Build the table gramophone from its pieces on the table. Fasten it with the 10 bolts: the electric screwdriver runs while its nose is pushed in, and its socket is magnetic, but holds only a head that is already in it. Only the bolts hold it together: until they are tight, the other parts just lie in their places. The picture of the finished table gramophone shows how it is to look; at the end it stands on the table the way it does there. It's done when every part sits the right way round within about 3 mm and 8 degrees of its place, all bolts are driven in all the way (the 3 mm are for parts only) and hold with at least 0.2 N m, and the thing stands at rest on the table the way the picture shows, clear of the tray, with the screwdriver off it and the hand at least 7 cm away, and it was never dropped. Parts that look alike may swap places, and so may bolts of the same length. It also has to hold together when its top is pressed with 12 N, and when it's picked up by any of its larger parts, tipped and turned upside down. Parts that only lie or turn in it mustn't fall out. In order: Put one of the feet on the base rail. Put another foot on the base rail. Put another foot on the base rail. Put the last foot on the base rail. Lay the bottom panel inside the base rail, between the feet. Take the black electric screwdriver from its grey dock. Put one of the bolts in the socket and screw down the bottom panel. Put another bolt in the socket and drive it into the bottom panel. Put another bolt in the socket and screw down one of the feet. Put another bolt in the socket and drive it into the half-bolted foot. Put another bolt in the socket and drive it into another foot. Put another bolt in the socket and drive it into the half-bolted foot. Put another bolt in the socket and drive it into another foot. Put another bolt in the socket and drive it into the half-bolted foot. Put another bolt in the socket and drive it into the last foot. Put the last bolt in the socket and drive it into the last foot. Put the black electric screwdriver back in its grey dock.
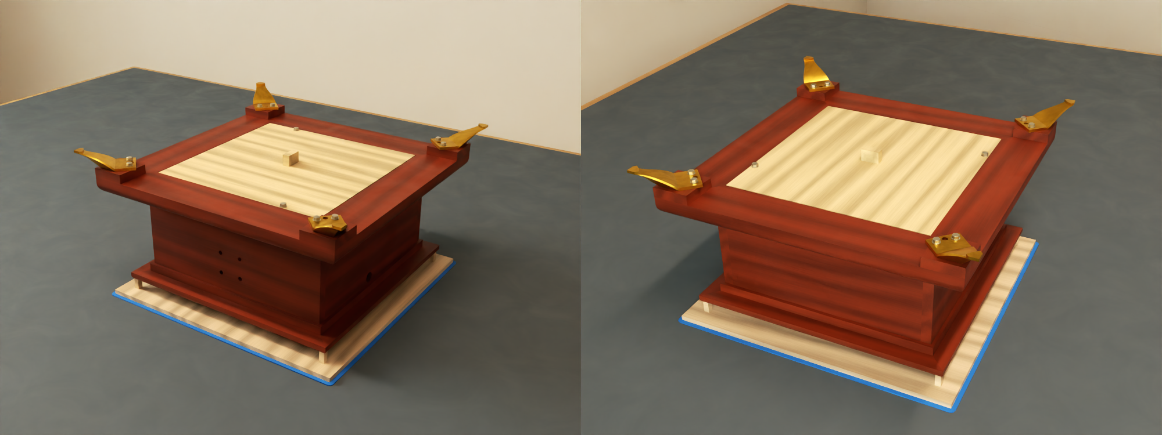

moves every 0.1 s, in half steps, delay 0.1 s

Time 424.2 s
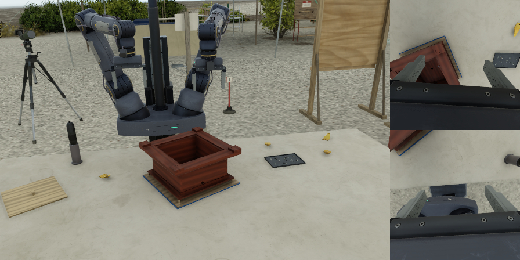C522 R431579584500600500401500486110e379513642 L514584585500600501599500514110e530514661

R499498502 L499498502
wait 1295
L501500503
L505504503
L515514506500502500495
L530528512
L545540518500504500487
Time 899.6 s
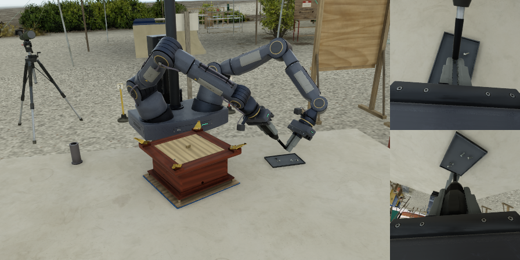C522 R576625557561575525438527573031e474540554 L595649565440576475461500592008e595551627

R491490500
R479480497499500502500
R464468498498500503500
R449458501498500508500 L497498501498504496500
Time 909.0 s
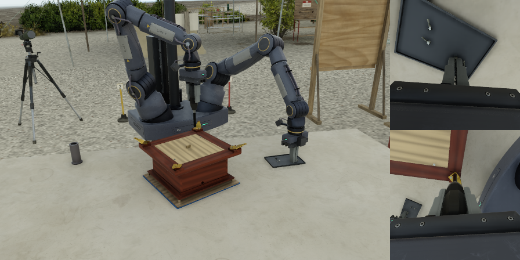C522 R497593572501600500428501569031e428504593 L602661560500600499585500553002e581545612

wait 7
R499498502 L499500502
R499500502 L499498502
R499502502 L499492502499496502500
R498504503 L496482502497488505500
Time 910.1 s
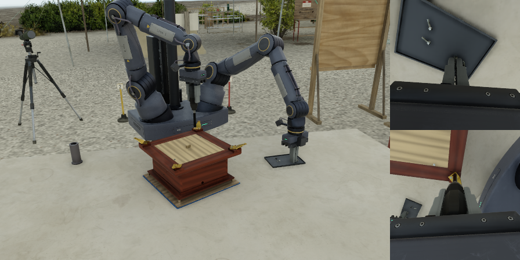C522 R497593572501600500428501569031e428504593 L602660561500600499584501554002e581545612

R498506503 L494476503496476511500
R499508502 L490476506495462520500
R500512500 L490480506496450528500
R498510499 L489484507497442530500
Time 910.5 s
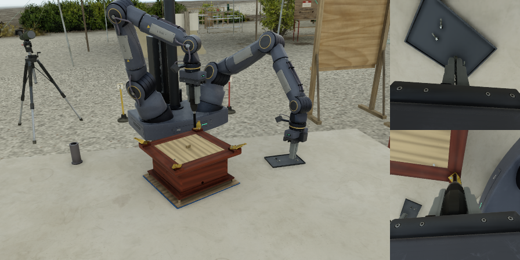C522 R497594572500600500428501569031e428504592 L601656561487599494567513574002e584543617

R497508501 L489486507499438534500
L488486509504438537500e532516529
L489486507506440538500
L487486506510442540500
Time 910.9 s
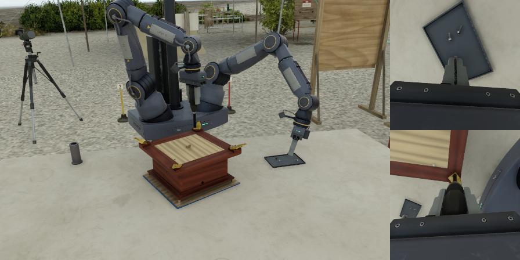C522 R497595572501600500428501569031e428504592 L599653563467593486522522595002e590545623

L487484506512444539500
L487484506516446541500
R497506501 L487486506517450539500
R497508501 L489490507516458532500
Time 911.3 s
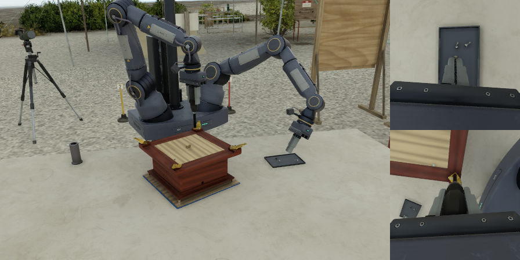C522 R497595572501600500428501569031e429504592 L596650564447582478478511597002e594549626

L490492506513470526500
L494494503509482517500
L497496501505492507500
hold
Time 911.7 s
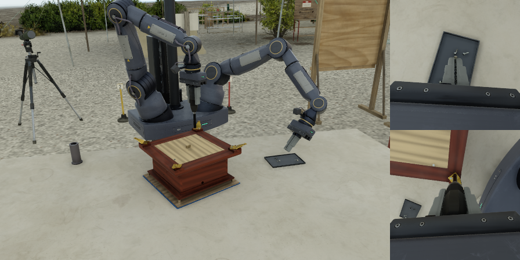C522 R497595572501600500428501569031e429504592 L595649565440576476462500592002e596551627

hold
hold
hold
R496506502
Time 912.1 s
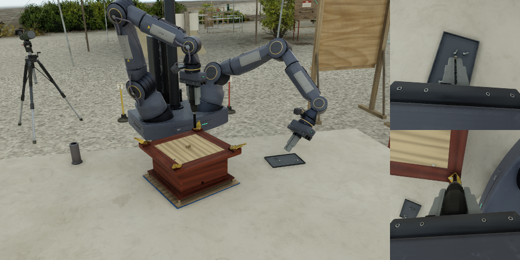C522 R497595572501600500428501569031e429504592 L595649565440576476462500592002e596551627

R496508502
hold
hold
hold
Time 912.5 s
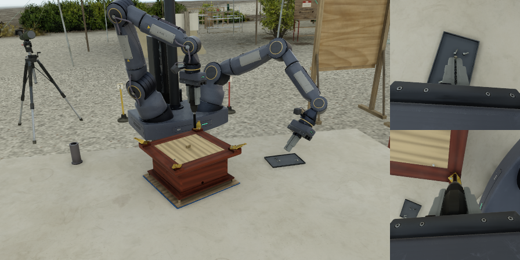C522 R497595572501600499428501569031e428504592 L595649565440576476462500592002e596551627

hold
hold
hold
R499508502
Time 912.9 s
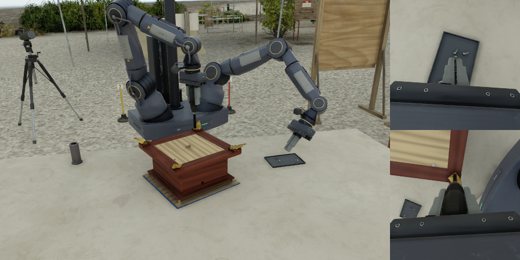C522 R497595572501600499428501569031e428504592 L595649565440576476462500592002e596551627

hold
hold
hold
hold
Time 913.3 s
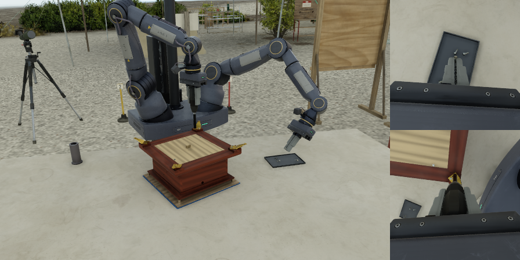C522 R497595572500600499428501569031e429504592 L595649565440576476462500592002e596551627

hold
hold
hold
hold
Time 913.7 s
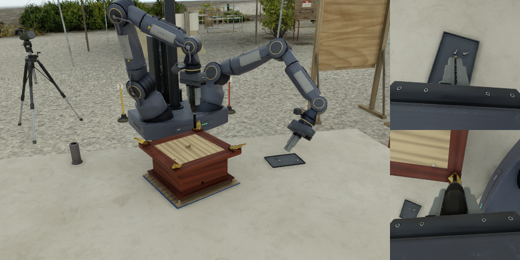C522 R497595572500600499428501569031e429504592 L595649565440576476462500592002e596551627

hold
hold
hold
R499508502
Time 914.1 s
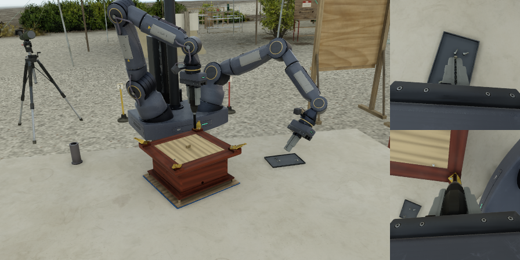C522 R497595572500600499428501569031e429504592 L595649565440576476462500592002e596551627

hold
hold
hold
R497506501
